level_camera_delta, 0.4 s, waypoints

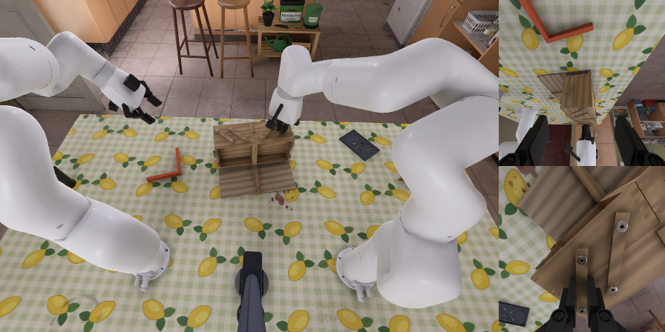R 120 615 584, -1 100 1, -82 -1 57, 12. L -325 540 582, 57 82 -2, 4 0 100, 75. Camera 796, 0 83 55, 100 0 0

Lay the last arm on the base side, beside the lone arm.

R501503500500500500515
